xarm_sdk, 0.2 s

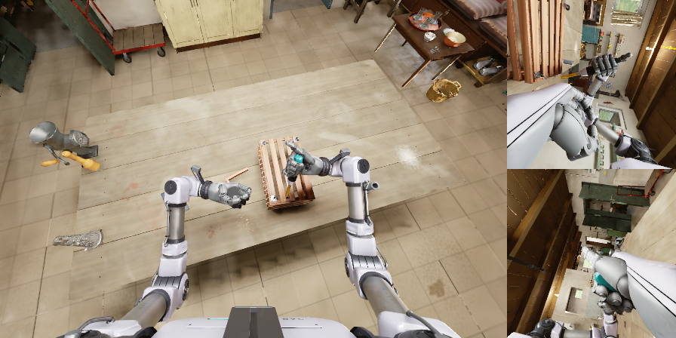R 391 -102 405, -62 64 46, 65 74 -15, 0, tips 69 94 79, 21 32 68, 5 29 61, -10 28 59, -27 39 71. L 310 32 358, -59 -55 59, -32 83 45, 0, tips 16 -35 109, 22 -58 110, 5 -44 74, -11 -40 66, -27 -37 59. Base. Head 0 69. Camera 216 0 869, 36 0 -93, 0 -100 0
right.set_servo_cartesian([391.1, -102.0, 404.9, -17.5, -61.1, -26.0])
right.set_gripper_position(0)
right.move_thumb(68.9, 93.6, 79.5)
right.move_index(20.6, 31.9, 68.1)
right.move_middle(5.0, 28.8, 61.3)
right.move_ring(-10.3, 27.6, 58.8)
right.move_little(-27.1, 38.7, 70.7)
left.set_servo_cartesian([309.7, 32.4, 358.2, 37.2, -41.8, -5.8])
left.set_gripper_position(2)
left.move_thumb(15.7, -35.2, 108.8)
left.move_index(21.8, -57.5, 109.7)
left.move_middle(5.0, -43.5, 74.2)
left.move_ring(-11.3, -40.0, 65.6)
left.move_little(-27.0, -37.2, 59.2)
base.move(0.0, 0.0, 0.0)
head.move(0.0, 68.8)

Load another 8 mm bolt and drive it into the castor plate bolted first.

right.set_servo_cartesian([391.1, -102.0, 425.9, -17.4, -61.2, -26.2])
right.set_gripper_position(4)
right.move_thumb(64.2, 95.1, 79.6)
right.move_index(20.6, 34.0, 64.0)
right.move_middle(5.0, 32.8, 58.3)
right.move_ring(-10.3, 30.4, 54.4)
right.move_little(-27.1, 39.2, 67.7)
left.set_servo_cartesian([316.6, 64.0, 323.3, 43.5, -54.4, -5.5])
left.set_gripper_position(1)
left.move_thumb(15.7, -35.3, 108.8)
left.move_index(22.2, -58.3, 109.9)
left.move_middle(5.0, -43.5, 74.3)
left.move_ring(-11.5, -40.0, 65.4)
left.move_little(-27.3, -37.5, 58.9)
